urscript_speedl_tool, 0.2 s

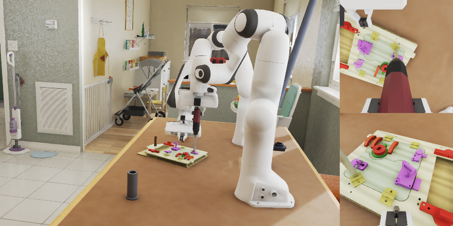R 87 527 1758, -14 50 -86, -99 0 16, 2. L 153 359 1661, -1 100 0, 99 1 -16, 34. Camera 590, 1 22 98, 100 -4 0

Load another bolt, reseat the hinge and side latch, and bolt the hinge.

speedl(in_tool([-0.015, 0.001, 0.039, 0.00, 0.00, 0.00]), a=5) # right
rq_move(255) # right
speedl(in_tool([0.000, 0.000, 0.000, 0.00, 0.00, 0.00]), a=5) # left
rq_move(255) # left
